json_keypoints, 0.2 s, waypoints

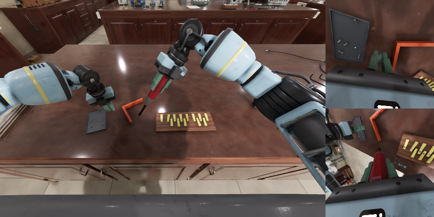R 552 21 221, -22 54 -81, 31 -75 -59, 33. L 579 274 57, 3 -8 -100, 36 -93 8, 12. Base. Head 0 50. Camera 204 0 509, 64 0 -77, 0 -100 0
{"right": {"points": [578.5, -44.5, 318.3, 543.8, 40.6, 236.7, 560.1, 0.6, 205.5]}, "left": {"points": [574.8, 283.1, 176.7, 584.5, 259.1, 58.5, 572.9, 288.8, 55.8]}, "base": [0.0, 0.0, 0.000], "head": [-0.002, 0.873]}

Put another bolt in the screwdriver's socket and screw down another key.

{"right": {"points": [578.3, -45.0, 319.4, 548.7, 27.7, 228.2, 554.8, 12.8, 216.4]}, "left": {"points": [586.5, 310.8, 174.1, 595.7, 294.1, 54.5, 580.5, 322.3, 53.7]}}
